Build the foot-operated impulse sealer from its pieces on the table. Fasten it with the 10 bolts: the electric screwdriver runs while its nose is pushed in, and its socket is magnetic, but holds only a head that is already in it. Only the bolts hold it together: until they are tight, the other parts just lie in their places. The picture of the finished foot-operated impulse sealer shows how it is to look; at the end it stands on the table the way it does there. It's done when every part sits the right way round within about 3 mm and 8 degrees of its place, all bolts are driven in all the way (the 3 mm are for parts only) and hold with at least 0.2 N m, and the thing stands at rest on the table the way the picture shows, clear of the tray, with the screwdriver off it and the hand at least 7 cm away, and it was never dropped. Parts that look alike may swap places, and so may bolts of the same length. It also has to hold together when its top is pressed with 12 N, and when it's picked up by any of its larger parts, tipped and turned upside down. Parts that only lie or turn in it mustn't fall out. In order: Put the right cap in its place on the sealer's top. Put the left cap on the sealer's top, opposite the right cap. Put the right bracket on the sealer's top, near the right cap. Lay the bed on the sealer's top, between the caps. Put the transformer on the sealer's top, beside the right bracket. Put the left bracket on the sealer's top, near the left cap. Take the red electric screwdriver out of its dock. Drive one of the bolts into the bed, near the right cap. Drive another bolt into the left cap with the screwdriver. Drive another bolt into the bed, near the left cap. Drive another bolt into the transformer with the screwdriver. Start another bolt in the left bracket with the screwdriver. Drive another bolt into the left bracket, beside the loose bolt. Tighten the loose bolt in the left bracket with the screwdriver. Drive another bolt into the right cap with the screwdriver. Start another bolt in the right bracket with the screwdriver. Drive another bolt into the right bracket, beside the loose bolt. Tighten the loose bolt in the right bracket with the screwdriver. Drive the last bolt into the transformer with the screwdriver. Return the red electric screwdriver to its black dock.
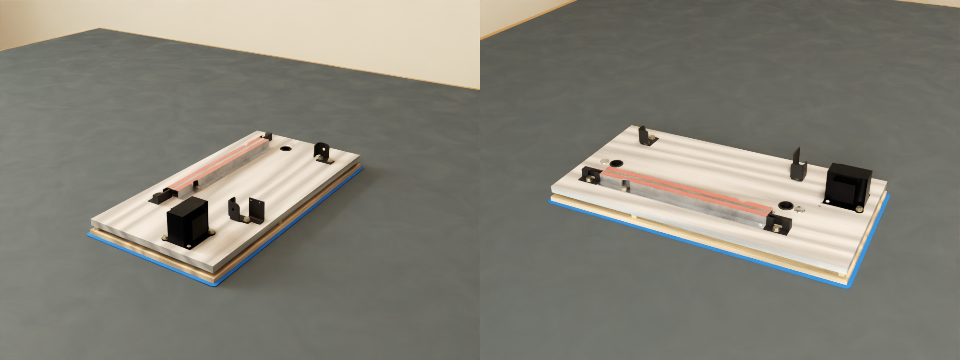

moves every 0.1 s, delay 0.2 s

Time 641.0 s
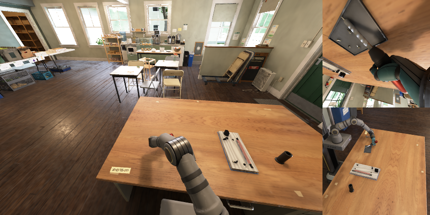C536 R537663378595483526506592538000t530555585i516530560m505529559e518591310

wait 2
Ri502507483
hold
Rm500510487
R501500499
hold
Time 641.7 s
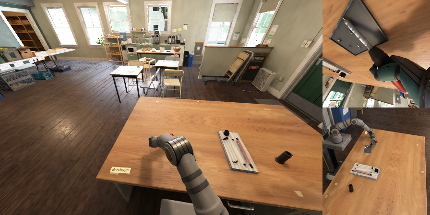C536 R537663378595483526506592538000t530555585i517530560m504529559e519591310

Ri501507483m499510487
hold
hold
hold
hold
hold
hold
hold
hold
Rm500511487
hold
hold
Rm501510487
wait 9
Rm500511487
R501496500
R500489502
R503480502502501500500
R511470499505503499500m499510487
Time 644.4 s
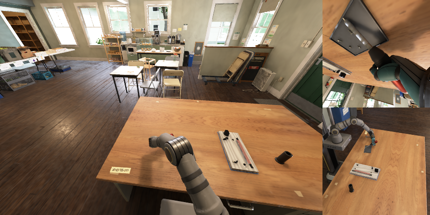C536 R537663378595483526506592538000t530555585i517530560m505529559e519591310

R524465492509508499500
R538463484514512498500
R549464477518516497500e515473492
R557466473521519496500
